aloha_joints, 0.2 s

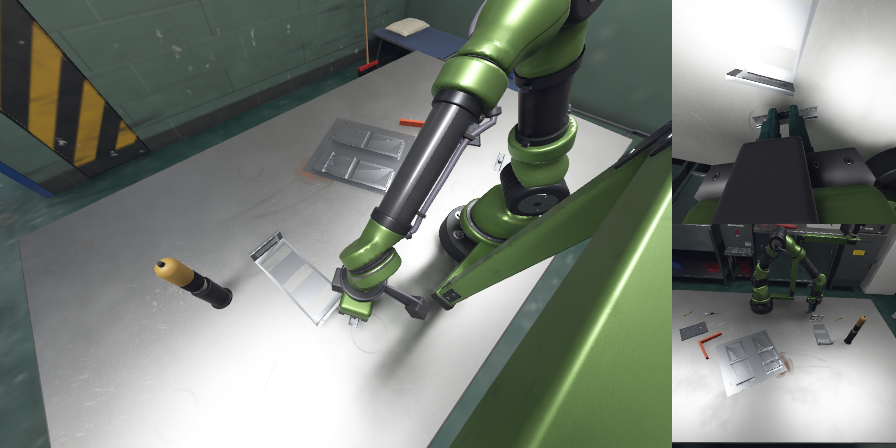R joints -36 29 48 118 -44 54 56, 85 354 63, 0 0 -100, 52 -85 0, 17. Camera 31 455 531, 39 -35 -85, -66 -75 0
[-0.633, 0.508, 0.840, 2.051, -0.773, 0.940, 0.985, 0.18]

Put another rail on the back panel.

[-0.544, 0.442, 0.798, 2.092, -0.689, 0.911, 1.133, 0.00]
